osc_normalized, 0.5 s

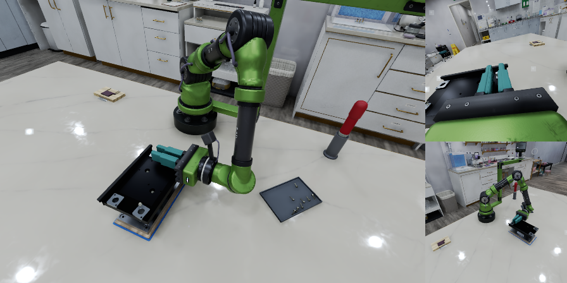R 299 41 109, 1 -100 -3, -100 -1 -2, 14. Camera 607 294 500, -70 -25 -67, -38 92 6

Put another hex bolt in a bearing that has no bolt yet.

[-0.002, 0.069, 0.116, 0.004, 0.019, 0.013, 0.75]
